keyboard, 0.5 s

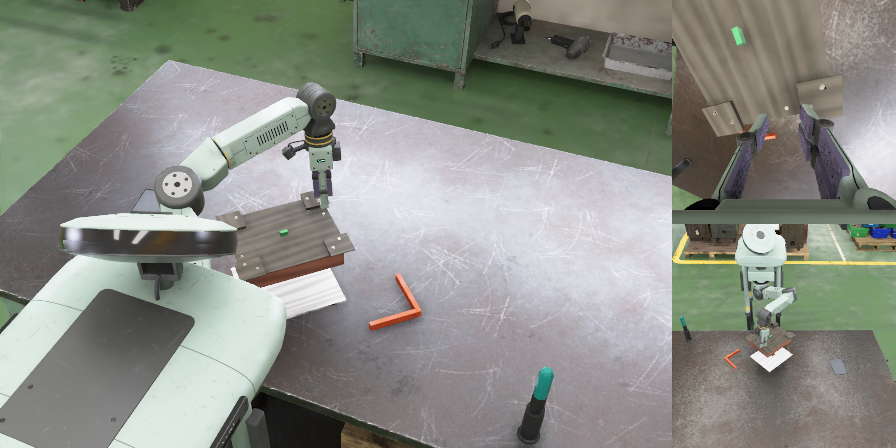R -45 1206 1369, 4 99 -14, -8 14 99, 39. Base. Camera 1448, -1 69 73, 100 1 0

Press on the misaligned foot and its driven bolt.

> a40 f7 w47 k1 q13 j1
